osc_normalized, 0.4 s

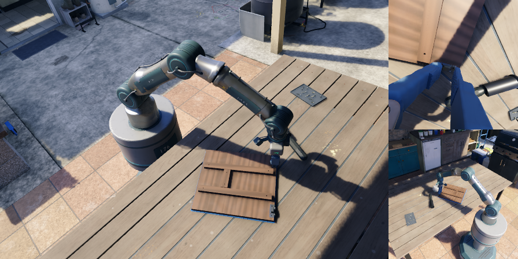R 659 206 813, -9 15 -98, -54 82 18, 26. Base. Camera 1044 -436 1770, -57 40 -72, 69 71 -15

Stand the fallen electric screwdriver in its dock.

[0.085, 0.051, 0.077, 0.000, 0.000, 0.000, 0.42, 0.000, 0.000, 0.000]
